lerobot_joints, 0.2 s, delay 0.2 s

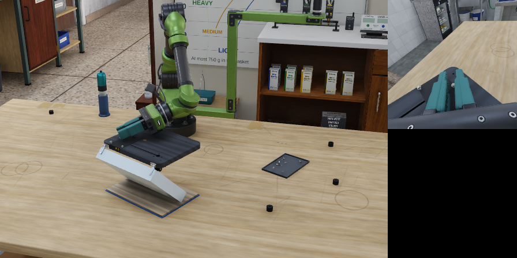R joints -18 27 7 113 -110 86 -68, 464 -15 190, 51 -79 -33, -84 -54 0, 14. Camera 1824 575 840, -88 -24 -40, -26 97 -1
{"j1.pos": -18.0, "j2.pos": 26.9, "j3.pos": 7.2, "j4.pos": 112.7, "j5.pos": -110.3, "j6.pos": 86.3, "j7.pos": -68.1, "grip.pos": 15}

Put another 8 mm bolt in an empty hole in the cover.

{"j1.pos": -19.0, "j2.pos": 24.9, "j3.pos": 7.4, "j4.pos": 112.5, "j5.pos": -109.1, "j6.pos": 87.5, "j7.pos": -70.7, "grip.pos": 15}
